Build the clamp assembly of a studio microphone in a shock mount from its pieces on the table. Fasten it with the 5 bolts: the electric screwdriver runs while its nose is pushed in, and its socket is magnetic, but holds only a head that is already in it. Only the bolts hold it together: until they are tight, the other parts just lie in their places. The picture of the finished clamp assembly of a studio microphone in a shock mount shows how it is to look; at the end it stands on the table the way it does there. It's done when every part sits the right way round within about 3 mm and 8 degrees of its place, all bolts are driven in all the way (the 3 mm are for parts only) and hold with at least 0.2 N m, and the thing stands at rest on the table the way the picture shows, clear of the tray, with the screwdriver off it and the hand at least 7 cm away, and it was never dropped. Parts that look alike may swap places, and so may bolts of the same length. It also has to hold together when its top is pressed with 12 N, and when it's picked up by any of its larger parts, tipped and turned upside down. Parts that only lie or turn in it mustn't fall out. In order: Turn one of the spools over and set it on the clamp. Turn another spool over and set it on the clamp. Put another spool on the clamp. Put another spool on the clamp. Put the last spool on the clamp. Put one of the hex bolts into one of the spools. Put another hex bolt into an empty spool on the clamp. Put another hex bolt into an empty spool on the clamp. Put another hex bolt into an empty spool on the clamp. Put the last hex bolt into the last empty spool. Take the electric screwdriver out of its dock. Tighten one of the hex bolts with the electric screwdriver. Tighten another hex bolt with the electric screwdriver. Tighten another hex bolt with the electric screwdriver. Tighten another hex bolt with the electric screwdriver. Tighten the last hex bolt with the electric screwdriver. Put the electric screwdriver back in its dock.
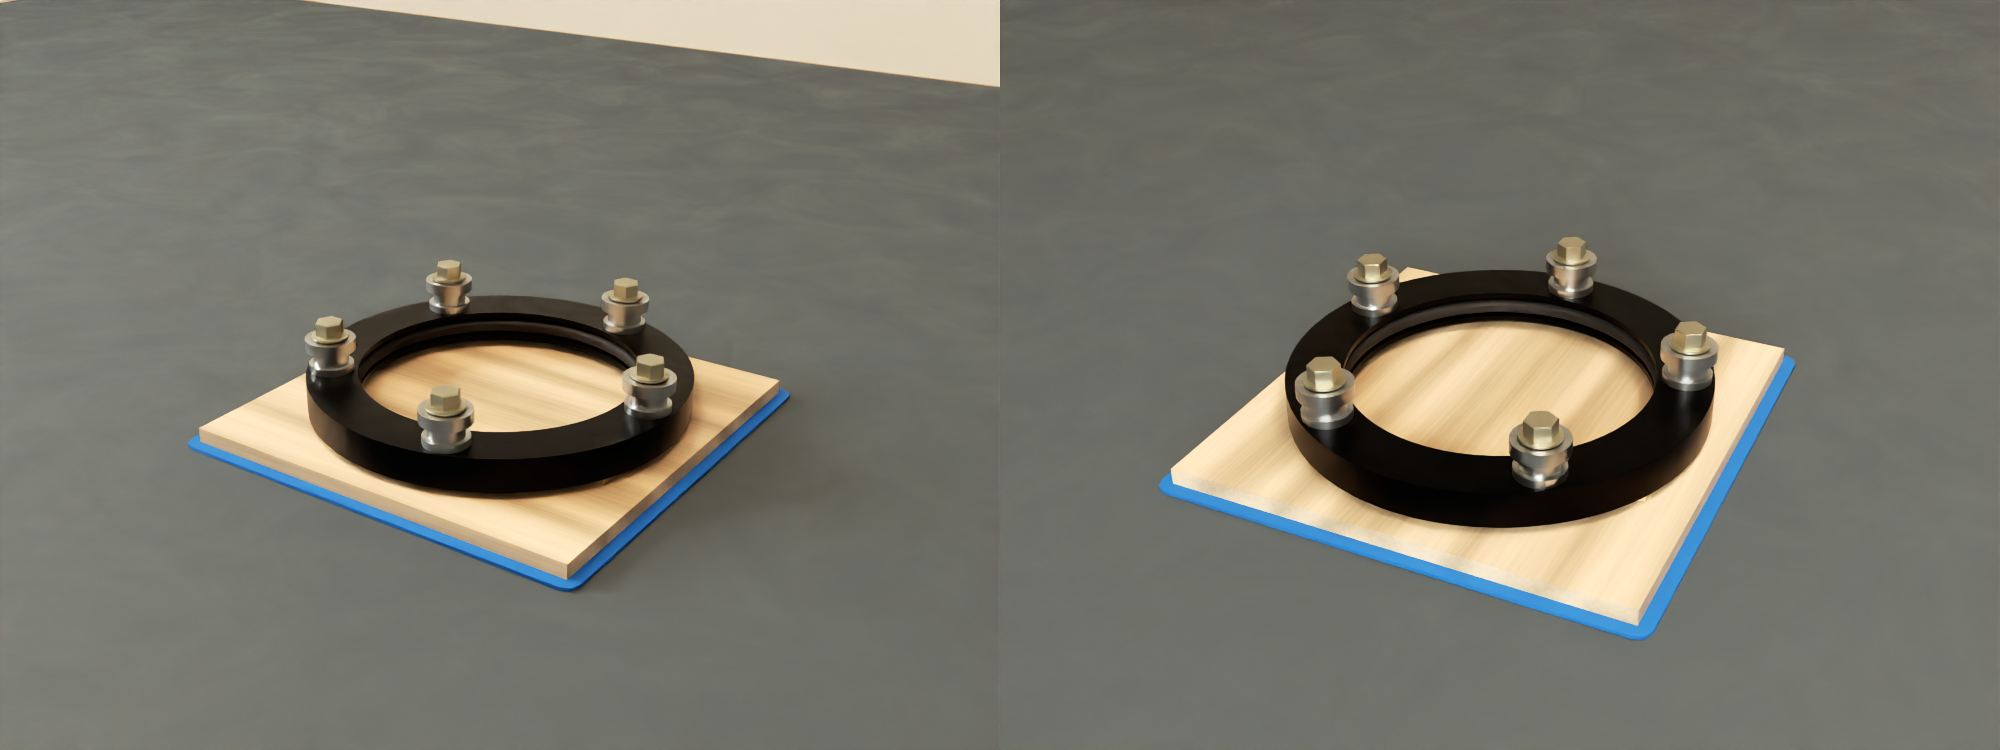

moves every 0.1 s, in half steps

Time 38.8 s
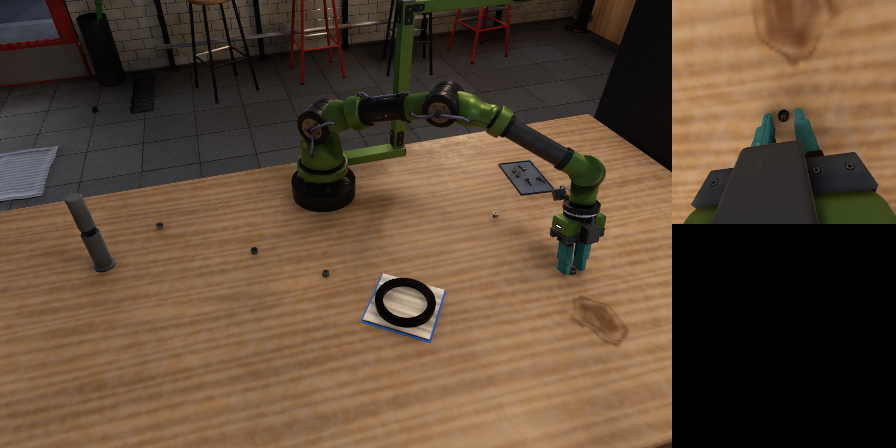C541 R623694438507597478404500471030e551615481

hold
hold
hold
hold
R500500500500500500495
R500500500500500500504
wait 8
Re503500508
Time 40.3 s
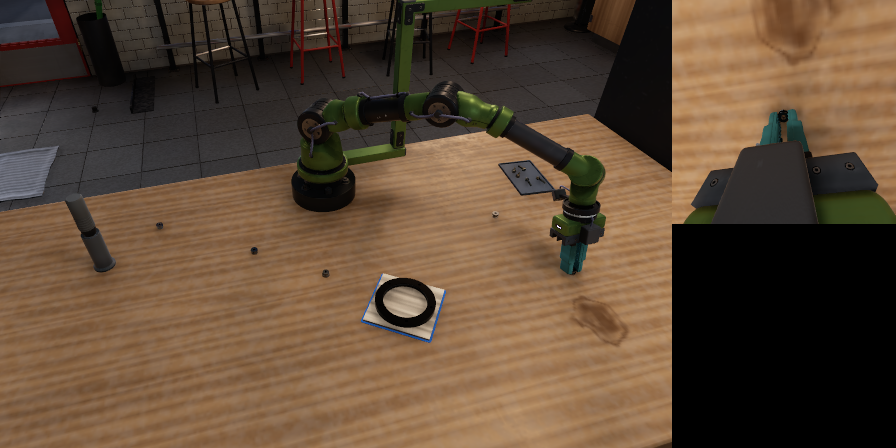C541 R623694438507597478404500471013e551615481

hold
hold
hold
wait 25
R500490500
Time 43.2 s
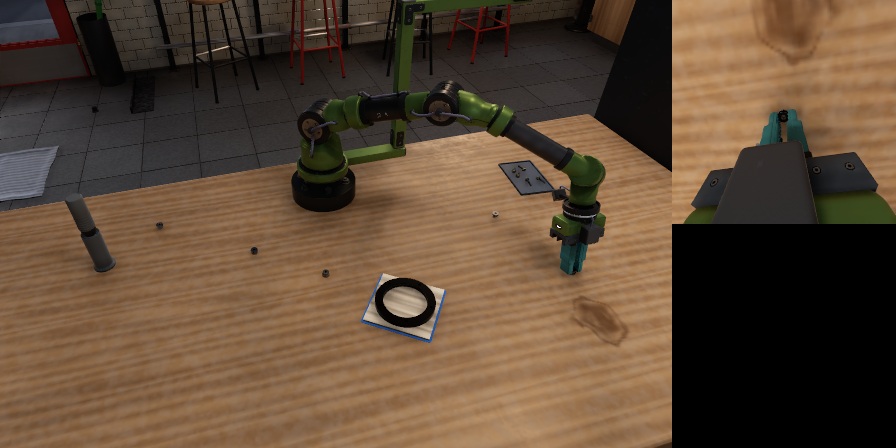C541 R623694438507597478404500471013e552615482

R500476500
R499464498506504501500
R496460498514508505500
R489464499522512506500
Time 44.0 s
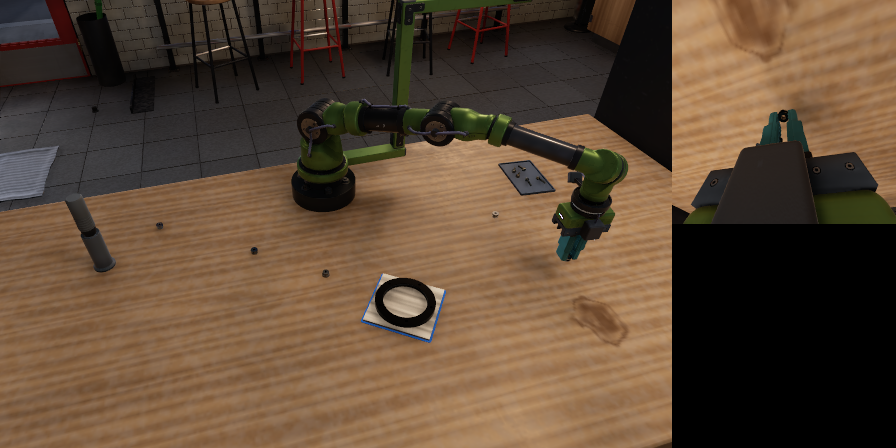C541 R616682437499600506401500488013e550623475

R459498496532518503500
R459498496531518501500
R461500495531518501500
R461498495531518501500
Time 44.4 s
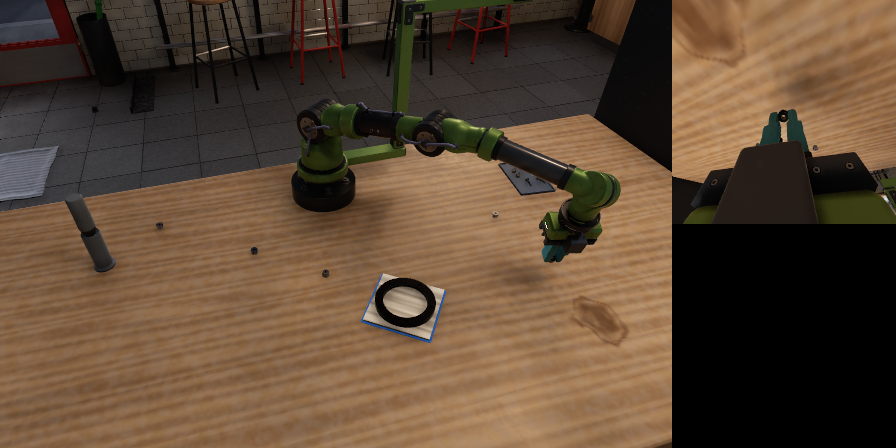C541 R607682436501596530400500502013e546624467

R461498495530518499500
R459498496532518498500
R459500496530518497500
R459502496530518497500
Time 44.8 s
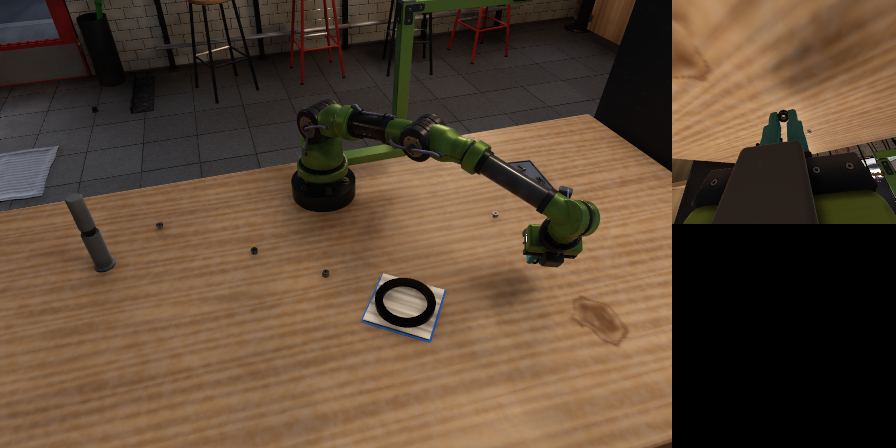C541 R599681435508586550401500516013e539622460

R459500496532518495500
R459500496531518494500
R461502495529516492500
R464508495529516492500
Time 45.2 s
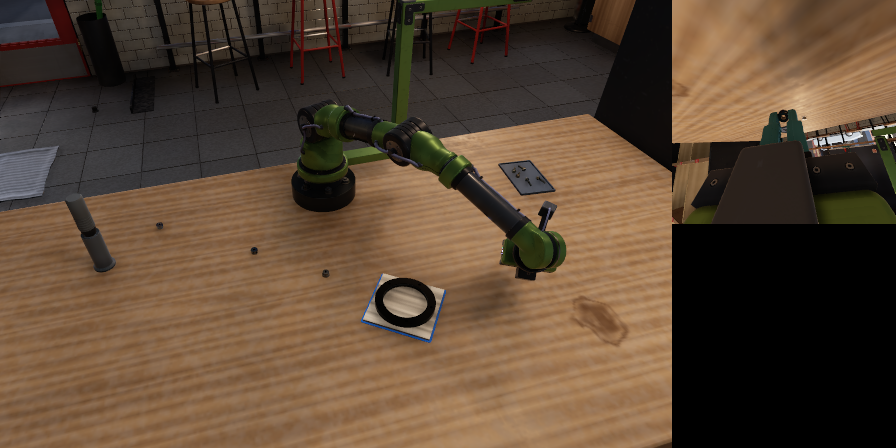C541 R590682434520572566404500528013e530620453

R466516496530518489500
R475524497527518489500
R485530497524514492500
R493532498516510495500
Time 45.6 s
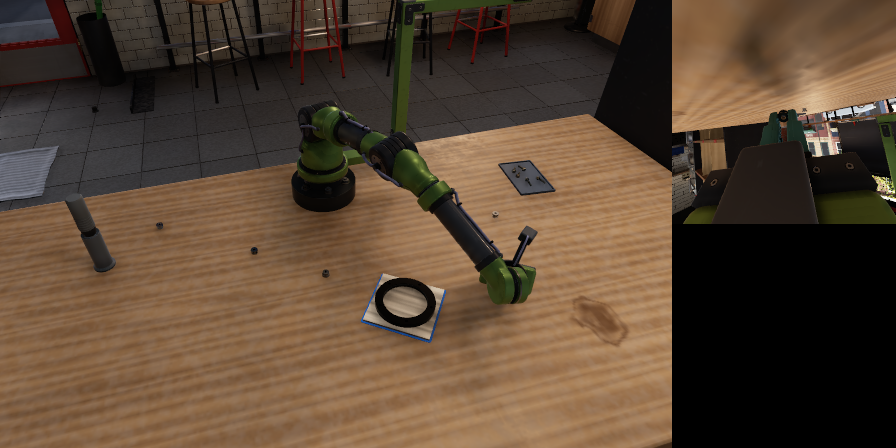C541 R585687434532557576408500539013e523624447

R496530498
R500520500502502499500
R500510500
hold
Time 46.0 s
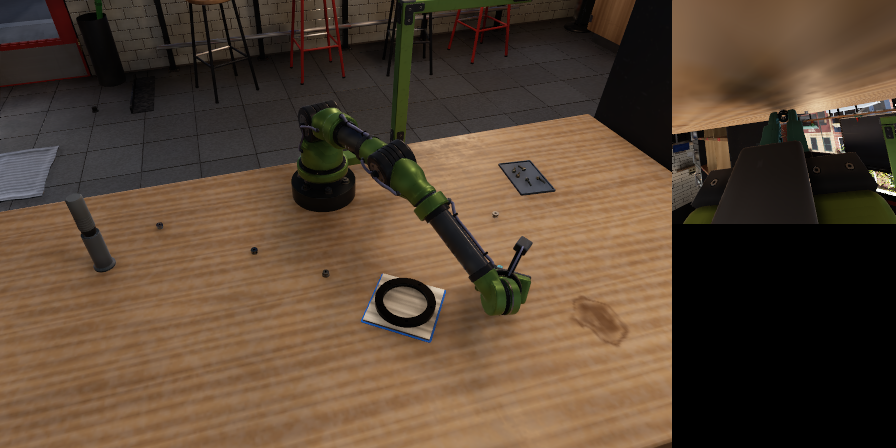C541 R585691434534555576409500541013e522628446

hold
hold
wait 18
R501500502500498500500
R500502503
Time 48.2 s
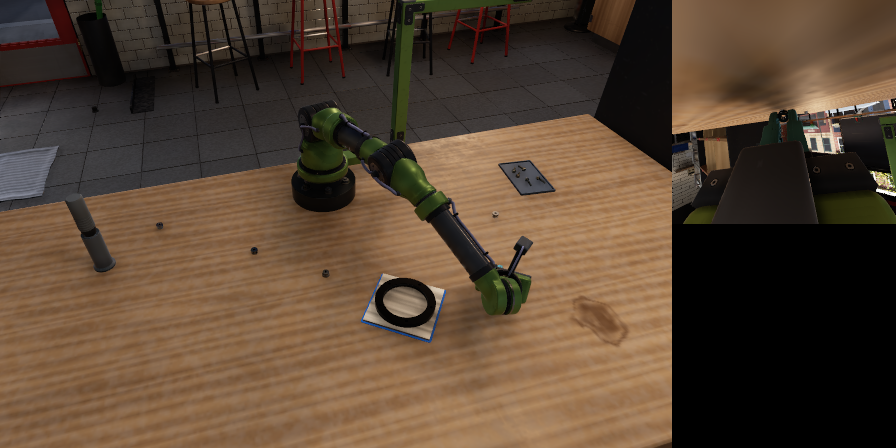C541 R585691434534555577408500540013e523628446

R498504501
R500504500
hold
R500502500500500500514
R500502500500500500513
hold
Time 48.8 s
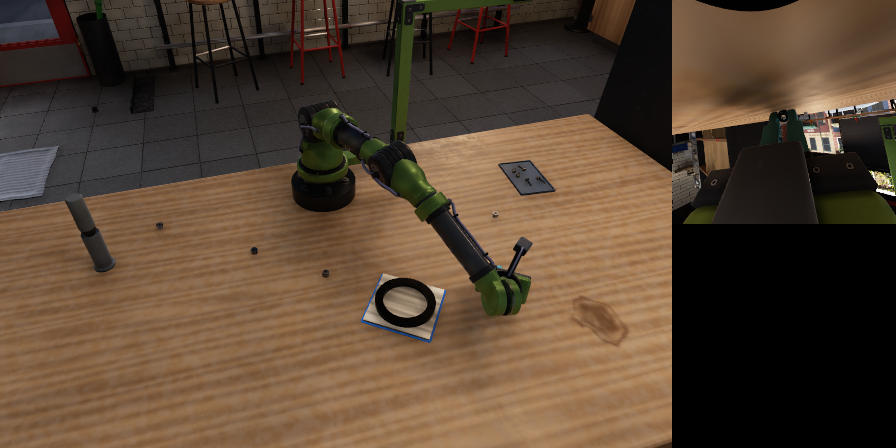C541 R585691434534555577408500540013e523629446

hold
hold
hold
hold
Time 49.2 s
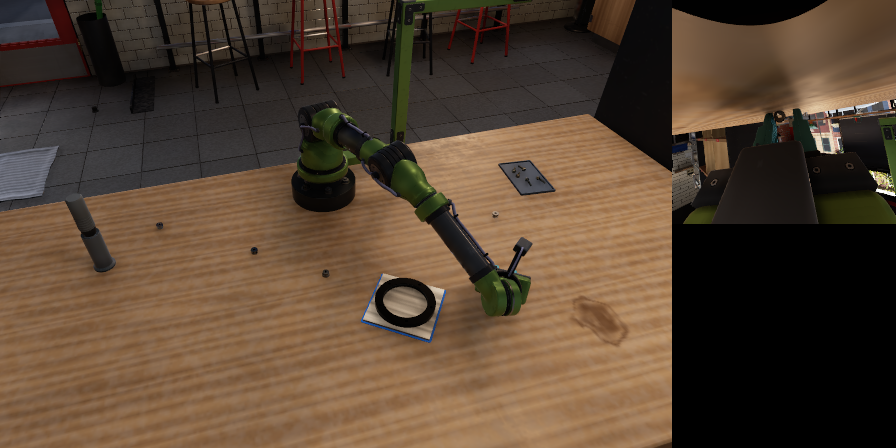C541 R585692434533555577408500540026e523629446

hold
hold
hold
hold
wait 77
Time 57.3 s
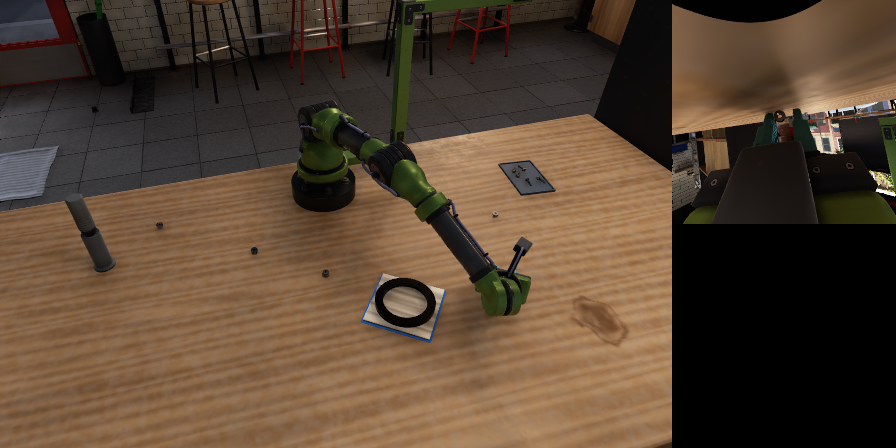C541 R585692434533555577408500540026e523629446

R500490500498500501500
R498482501494500502500
R500482500485500507500
R500488500476502511500
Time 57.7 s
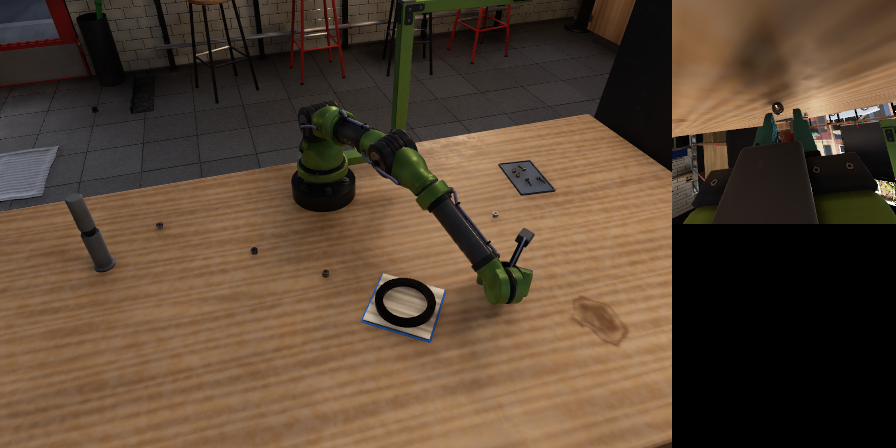C541 R585689434532562572408500540026e523623447

R503490500470502513500
R502490499468500515500
R499490498467500516500
R499490498467502516500
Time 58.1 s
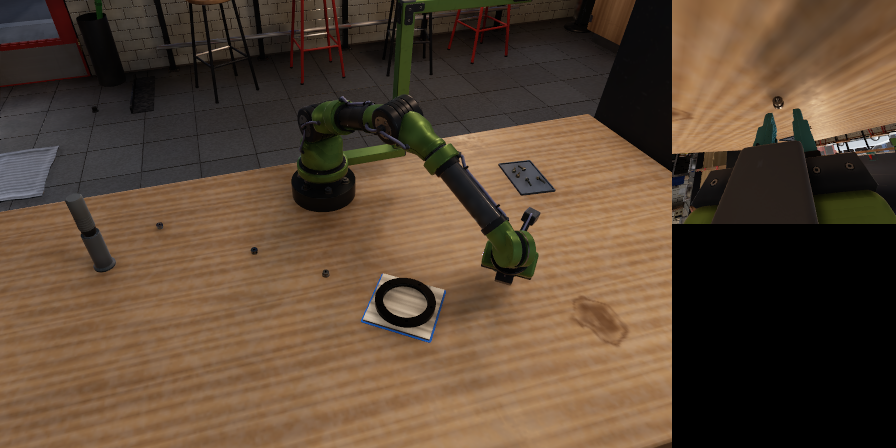C541 R585687434525578557409500541026e525609454

R500490500467500516500
R500490497467500516500
R500490497467500516500
R502488499467502516500
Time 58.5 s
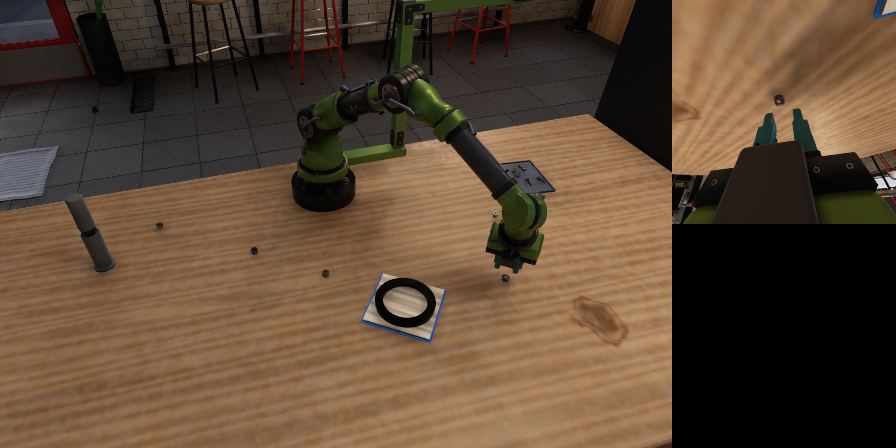C541 R585684433515593532409500541026e528598464

R502488499467502516500
R502490499468500515500
R500492497468500515500
R500490497467502516500
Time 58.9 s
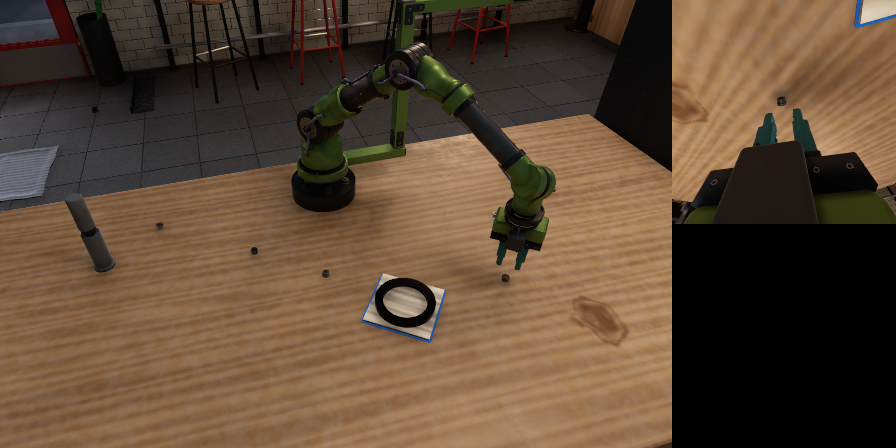C541 R585682433504600508409500542026e531592474

R502490499467502516500
R500490500468500517500
R500492497468500517500
R500492497467500516500
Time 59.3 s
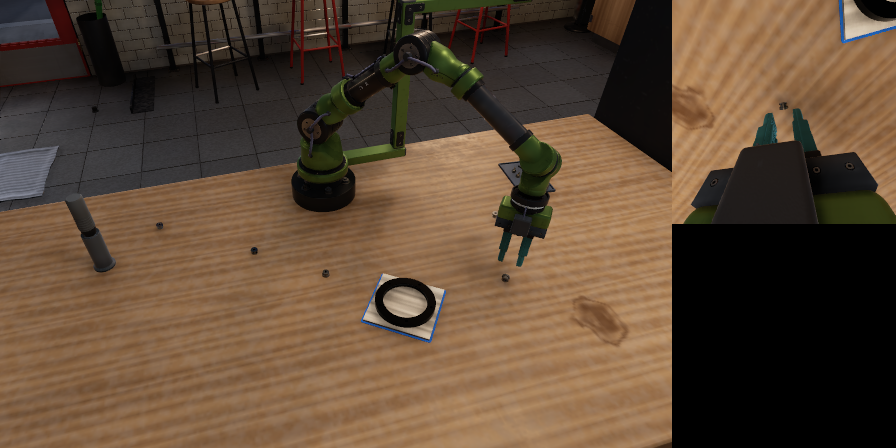C541 R586680433492598484410500543026e536589485

R502492499467500516500
R502492499467502516500
R500492497467502516500e521508534
R500490497469502516500
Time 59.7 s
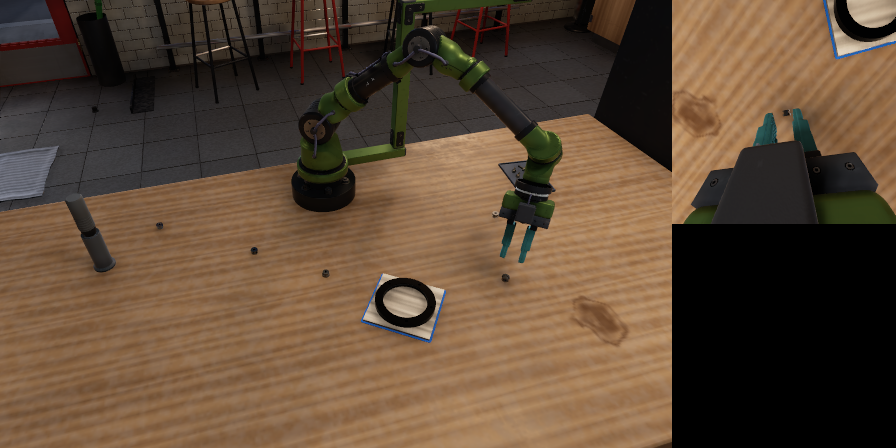C541 R586678432481590461410500544026e541590494

R499492496469500516500e518512524
R498492497468500517500e518514524
R498494497467502516500e522518521
R499500498467502516500e521522514
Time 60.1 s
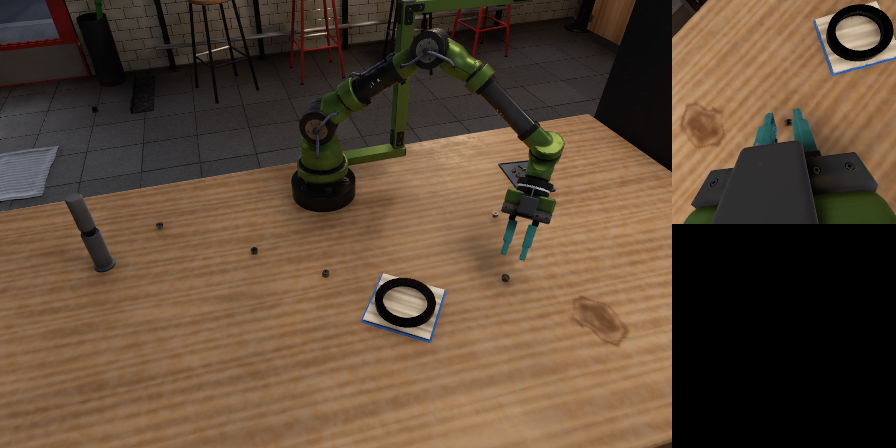C541 R586677431470575441411500545026e545593499

R499506498469500516500e521526504
R499510498471500515500e520528500
R500512500479500512500
R500512500488500507500e512518499
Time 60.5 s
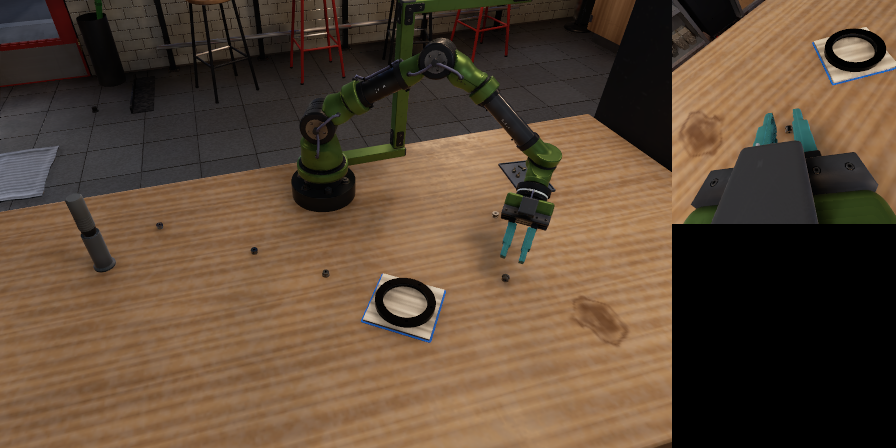C541 R586679431464561429411500545026e550599500

R500508500
R499504498
hold
hold
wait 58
